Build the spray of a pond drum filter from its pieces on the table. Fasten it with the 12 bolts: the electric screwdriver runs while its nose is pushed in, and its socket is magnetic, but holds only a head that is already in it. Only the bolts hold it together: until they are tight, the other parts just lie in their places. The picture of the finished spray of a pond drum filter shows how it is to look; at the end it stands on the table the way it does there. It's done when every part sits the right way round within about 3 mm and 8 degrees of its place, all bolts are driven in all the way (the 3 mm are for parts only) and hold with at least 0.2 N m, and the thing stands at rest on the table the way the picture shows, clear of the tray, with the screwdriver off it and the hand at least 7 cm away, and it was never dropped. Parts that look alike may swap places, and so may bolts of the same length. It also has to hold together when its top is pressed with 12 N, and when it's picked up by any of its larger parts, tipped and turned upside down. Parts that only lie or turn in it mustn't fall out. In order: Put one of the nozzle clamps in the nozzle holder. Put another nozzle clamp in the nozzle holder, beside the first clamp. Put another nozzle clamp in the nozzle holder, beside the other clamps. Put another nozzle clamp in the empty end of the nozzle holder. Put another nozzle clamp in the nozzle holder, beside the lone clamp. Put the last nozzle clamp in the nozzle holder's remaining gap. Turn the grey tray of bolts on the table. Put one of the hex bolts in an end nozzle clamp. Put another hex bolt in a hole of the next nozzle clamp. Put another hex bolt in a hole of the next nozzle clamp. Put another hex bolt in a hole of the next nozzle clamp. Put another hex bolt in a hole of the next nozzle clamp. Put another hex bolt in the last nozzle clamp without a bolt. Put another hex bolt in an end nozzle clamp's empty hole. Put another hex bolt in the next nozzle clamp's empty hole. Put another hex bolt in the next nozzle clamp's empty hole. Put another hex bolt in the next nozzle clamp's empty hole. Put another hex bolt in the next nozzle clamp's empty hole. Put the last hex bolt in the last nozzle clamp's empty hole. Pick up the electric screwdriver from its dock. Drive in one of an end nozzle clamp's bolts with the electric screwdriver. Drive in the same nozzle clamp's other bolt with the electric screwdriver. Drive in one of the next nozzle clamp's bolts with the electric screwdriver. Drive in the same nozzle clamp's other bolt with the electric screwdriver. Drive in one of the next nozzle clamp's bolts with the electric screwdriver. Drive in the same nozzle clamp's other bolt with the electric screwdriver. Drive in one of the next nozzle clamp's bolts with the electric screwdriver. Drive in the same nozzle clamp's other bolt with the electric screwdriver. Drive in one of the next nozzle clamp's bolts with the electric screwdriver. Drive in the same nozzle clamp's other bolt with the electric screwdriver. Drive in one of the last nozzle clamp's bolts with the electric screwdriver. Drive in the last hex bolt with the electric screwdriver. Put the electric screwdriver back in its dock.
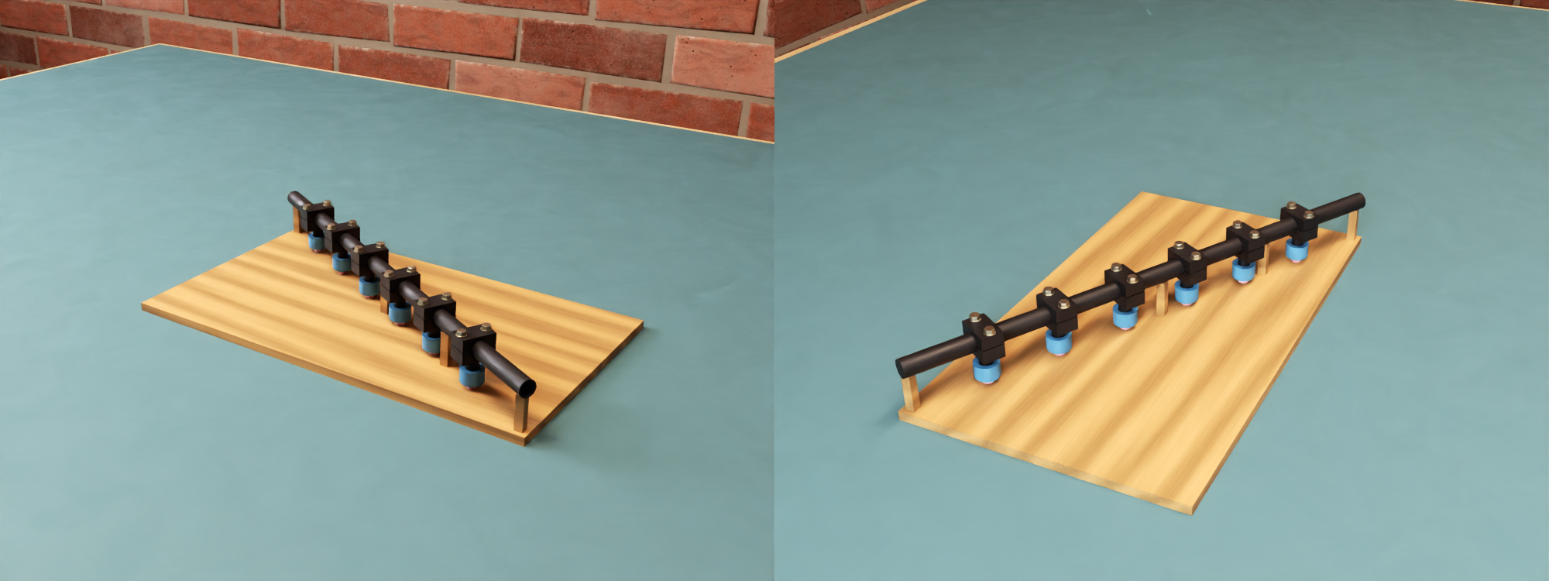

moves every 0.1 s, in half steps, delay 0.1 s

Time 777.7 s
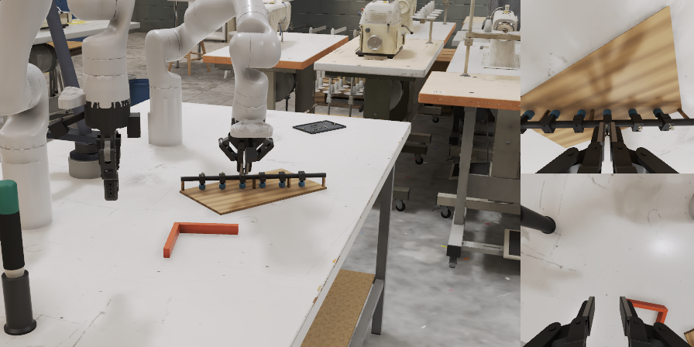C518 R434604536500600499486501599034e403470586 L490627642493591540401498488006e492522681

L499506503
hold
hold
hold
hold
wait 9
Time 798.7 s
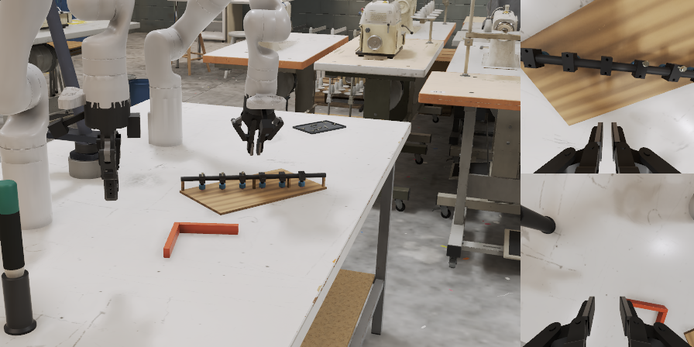C518 R434604536500600499486501599034e403470586 L497623669493597524403499477011e497501711

L531496593482490496500
L531494593483490495500
L530496591483490495500
L530502591483490495500
L532506590483488495500
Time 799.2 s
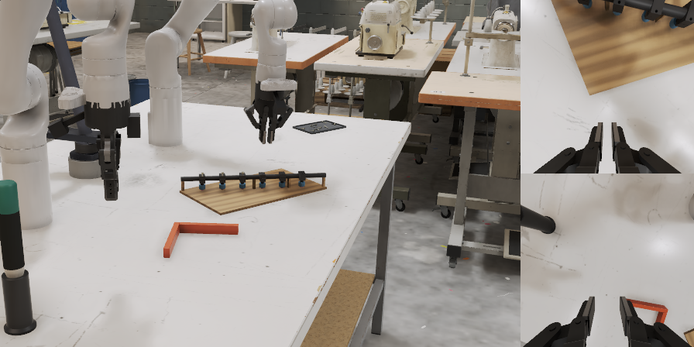C518 R434604536500600499486501599034e404470586 L505623693496600509405499469011e494488738

L532508589483488495500
L532506590485490493500
L533504592485490493500e472490595
L533502592485490493500
L532502590483490493500
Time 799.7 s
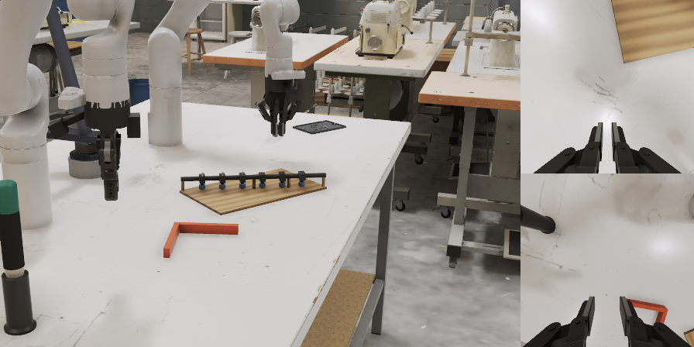C518 R434604536500600499486501599034e404470586 L513624717501600494408499460011e487483762

L530502589482490492500
L528504590482490492500
L529506592484490491500
L537506591484488491500
L537508591484488491500
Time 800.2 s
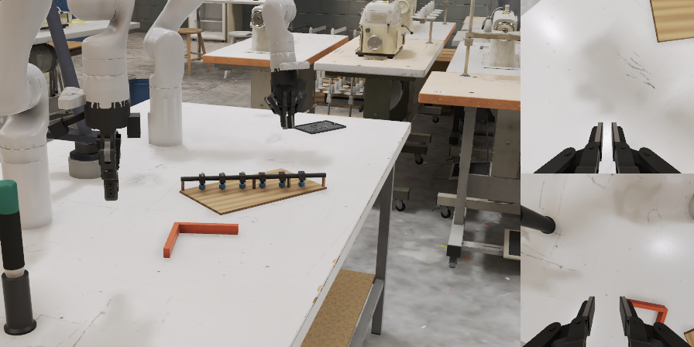C518 R434604536500600499486501599034e404470586 L521625740510597480412499453011e478485788

L534510590483488489500
L534510588483490489500e449558618
L534510588483490489500
L534512590483488489500
L532514589483488489500
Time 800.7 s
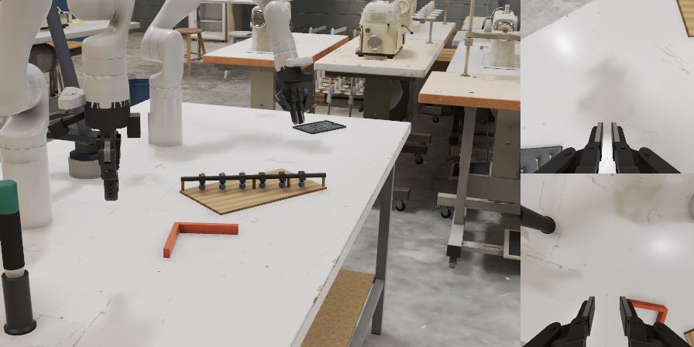C518 R434604536500600499486501599034e404470586 L530627763521592467417499445011e466498818

L532512589483488487500
L532512589483488487500
L530512591485488486500
L530510591485488486500
L528508596484488485500
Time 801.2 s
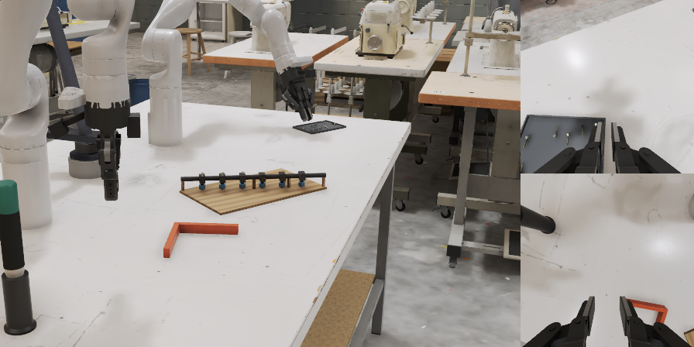C518 R434604536500600499486501599034e404470586 L538630786535583457423500436011e448519841

L526508597484488485500
L527508594484486485500
L527506588485486486500
L524510579487488488500
L522512562489490487500
